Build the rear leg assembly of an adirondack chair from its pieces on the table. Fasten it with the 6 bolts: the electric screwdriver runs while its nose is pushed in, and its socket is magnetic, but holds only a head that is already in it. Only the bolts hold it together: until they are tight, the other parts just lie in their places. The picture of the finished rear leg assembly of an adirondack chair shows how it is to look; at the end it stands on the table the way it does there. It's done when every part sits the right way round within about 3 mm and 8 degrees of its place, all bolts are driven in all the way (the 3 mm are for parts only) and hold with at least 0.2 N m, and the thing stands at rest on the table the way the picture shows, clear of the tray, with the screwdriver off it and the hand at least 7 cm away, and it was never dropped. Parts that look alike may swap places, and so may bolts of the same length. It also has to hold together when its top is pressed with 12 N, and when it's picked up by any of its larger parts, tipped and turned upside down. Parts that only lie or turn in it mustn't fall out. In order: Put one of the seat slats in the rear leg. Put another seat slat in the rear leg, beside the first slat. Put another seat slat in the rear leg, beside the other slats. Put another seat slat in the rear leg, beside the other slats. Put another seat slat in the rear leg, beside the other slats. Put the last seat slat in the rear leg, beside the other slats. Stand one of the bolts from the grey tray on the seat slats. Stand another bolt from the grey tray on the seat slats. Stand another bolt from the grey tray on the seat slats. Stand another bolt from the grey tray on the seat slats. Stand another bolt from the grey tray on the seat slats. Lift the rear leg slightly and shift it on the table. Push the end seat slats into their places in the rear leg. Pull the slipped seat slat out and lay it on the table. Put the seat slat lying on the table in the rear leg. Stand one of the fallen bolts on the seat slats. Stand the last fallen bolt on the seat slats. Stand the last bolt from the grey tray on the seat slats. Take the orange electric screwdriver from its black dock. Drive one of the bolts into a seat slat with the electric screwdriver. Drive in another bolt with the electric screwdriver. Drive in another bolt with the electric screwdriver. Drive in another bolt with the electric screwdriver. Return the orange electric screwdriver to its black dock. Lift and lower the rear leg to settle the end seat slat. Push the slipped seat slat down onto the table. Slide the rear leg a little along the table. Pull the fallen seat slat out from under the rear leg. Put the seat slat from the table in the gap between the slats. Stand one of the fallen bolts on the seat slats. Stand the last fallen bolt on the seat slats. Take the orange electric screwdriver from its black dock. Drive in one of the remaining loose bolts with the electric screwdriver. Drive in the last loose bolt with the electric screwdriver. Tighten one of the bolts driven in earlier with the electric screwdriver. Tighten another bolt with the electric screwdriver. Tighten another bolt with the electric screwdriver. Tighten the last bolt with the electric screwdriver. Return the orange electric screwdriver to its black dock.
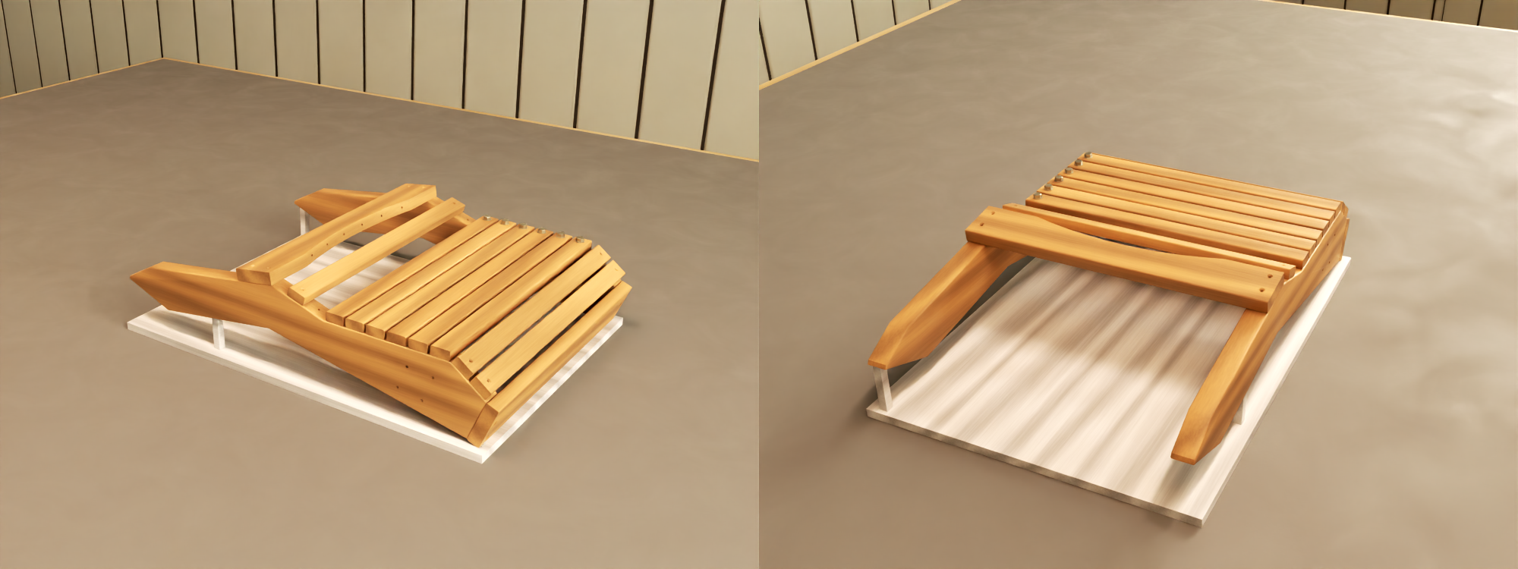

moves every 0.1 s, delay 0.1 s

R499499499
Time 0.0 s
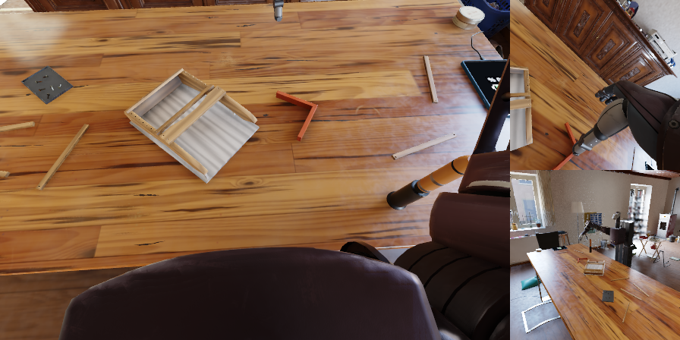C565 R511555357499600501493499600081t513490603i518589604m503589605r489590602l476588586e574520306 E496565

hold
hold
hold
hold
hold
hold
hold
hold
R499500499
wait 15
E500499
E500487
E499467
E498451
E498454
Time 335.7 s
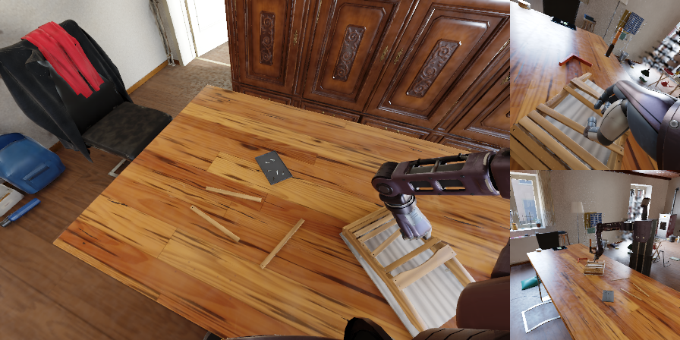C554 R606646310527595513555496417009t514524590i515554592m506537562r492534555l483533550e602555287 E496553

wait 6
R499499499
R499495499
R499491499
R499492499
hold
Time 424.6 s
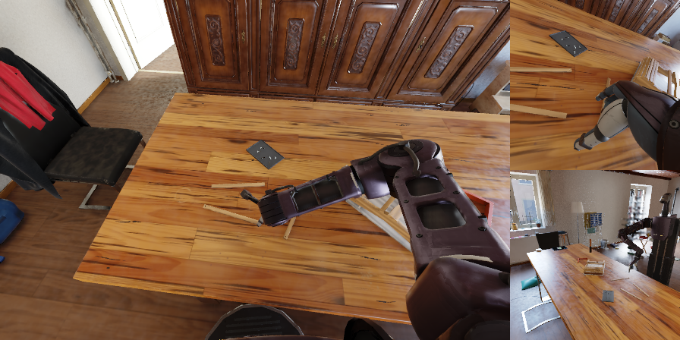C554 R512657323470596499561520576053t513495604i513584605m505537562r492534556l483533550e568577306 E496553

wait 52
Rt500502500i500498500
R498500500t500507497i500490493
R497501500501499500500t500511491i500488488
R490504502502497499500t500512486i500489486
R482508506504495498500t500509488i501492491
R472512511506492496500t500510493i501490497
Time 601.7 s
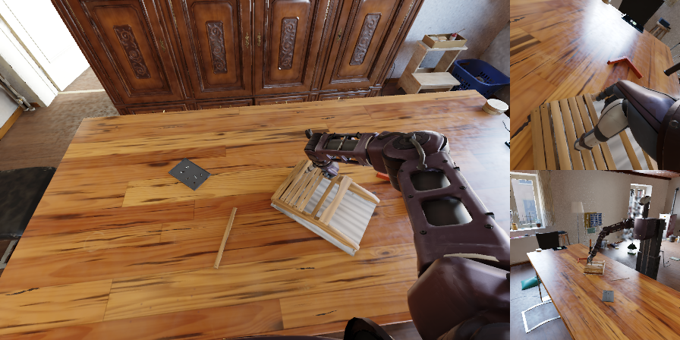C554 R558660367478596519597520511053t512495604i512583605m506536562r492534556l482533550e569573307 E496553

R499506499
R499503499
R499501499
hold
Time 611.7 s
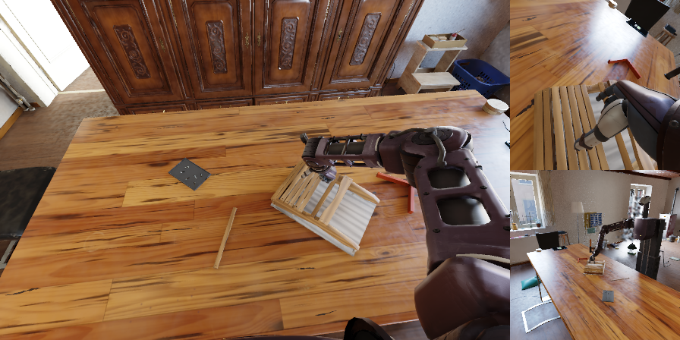C554 R552657359477596516596520521053t512495604i512583605m506536562r492534556l482533550e574569306 E496553

R482501468500488501500
R481501468500488500500
R481500467500487500500
R481500467500487500500e511505492
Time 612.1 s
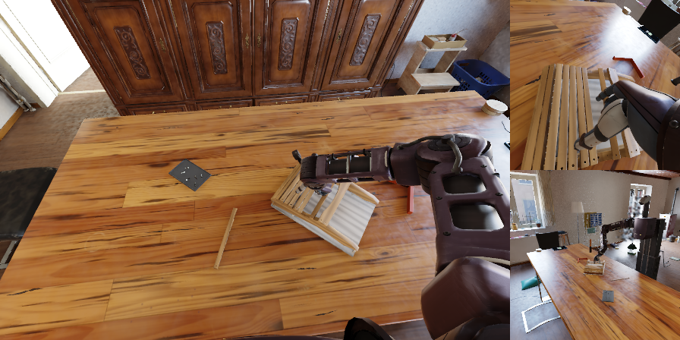C554 R546658346474596512591520537053t512495604i512583605m506536562r492534556l482533550e580570303 E496553

R483500467500488500500
R483501469500488500500
R484502471500489501500
R486505476500491501500
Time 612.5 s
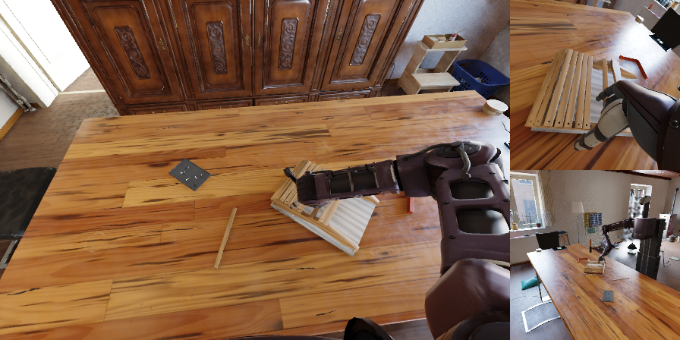C554 R539658334472596508583520552053t512495604i512583605m506536562r492534556l482533550e583572300 E496553

R491508483500494500500
R495510491500496500500
R497511496
R497509500
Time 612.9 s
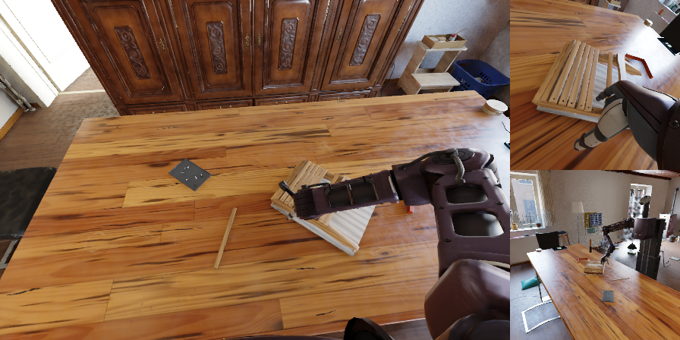C554 R536661328471595506579520558053t512495604i512583605m506536562r492534556l482533550e583574299 E496553

R497505502
R497502502
R497500501
hold
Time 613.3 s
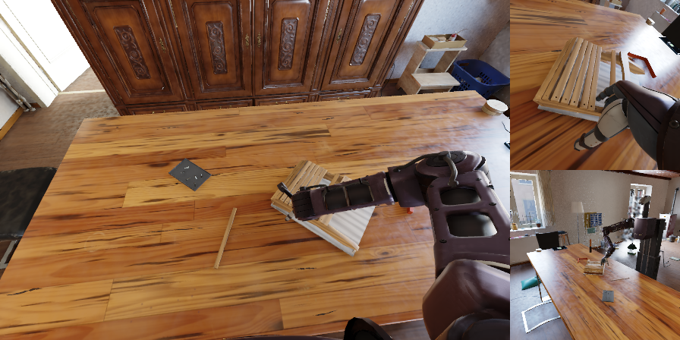C554 R535663329471595506579521558053t512495604i512583605m506536562r492534556l482533550e582576299 E496553

hold
hold
hold
hold
hold
hold
hold
hold
hold
hold
hold
hold
hold
hold
hold
hold
hold
hold
hold
hold
hold
hold
hold
hold
hold
hold
hold
hold
hold
hold
hold
hold
hold
hold
hold
hold
hold
hold
hold
hold
hold
hold
hold
hold
hold
hold
hold
hold
hold
hold
hold
hold
hold
hold
hold
hold
hold
hold
hold
hold
hold
R499499500
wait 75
R498500500
hold
hold
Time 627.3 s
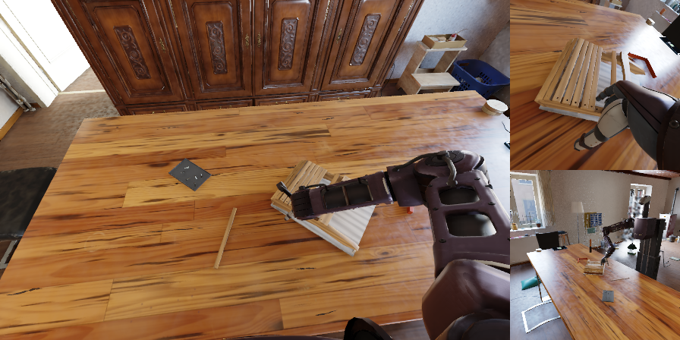C554 R535663329471595506579521558053t512495604i512583605m506536562r492534556l482533550e581576300 E496553

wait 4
R500499499
R500498499
R500496499
R500493498
R500490499
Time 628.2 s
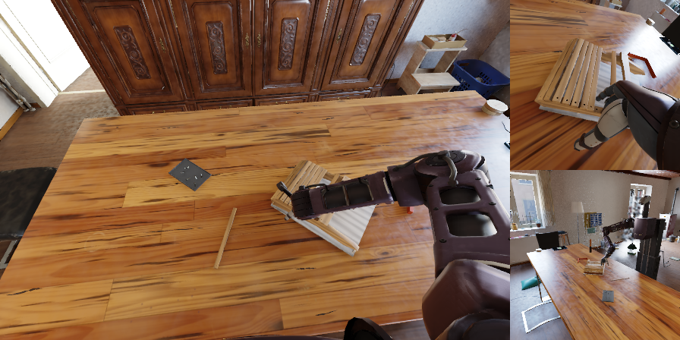C554 R535663329471595506579521558053t512495604i512583605m506536562r492534556l482533550e582576300 E496553

R500487500
R499482500e504487502
R499478499
R499481498
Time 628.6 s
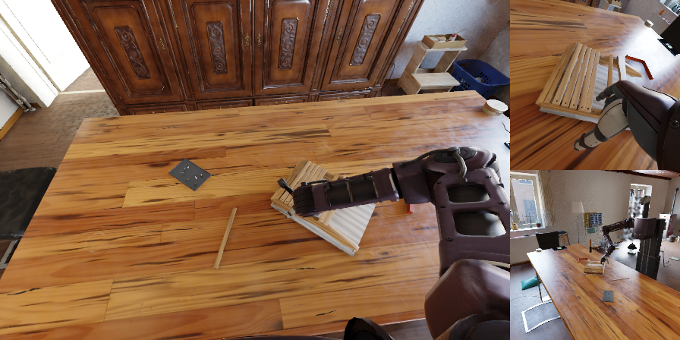C554 R535658329471595506579521558053t512495604i512583605m506536562r492534556l482533550e583573300 E496553

R499488499
R499494499
hold
hold
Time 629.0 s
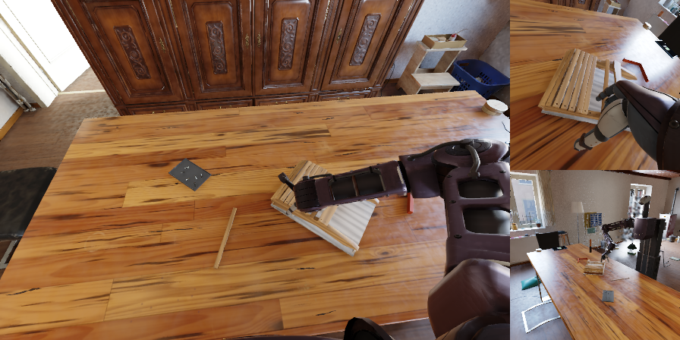C554 R535652329471595506579521558053t512495604i512583605m506536562r492534556l482533550e585570300 E496553

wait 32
B500500501
B500500506
B500501515
B500502525
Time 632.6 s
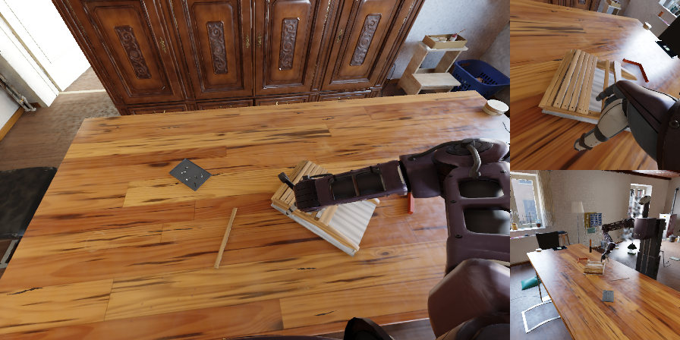C554 R535652329471595506579521558053t512495604i512583605m506536562r492534556l482533550e585569300 E496553

B500502536
B500503545
B499503554
B499504561
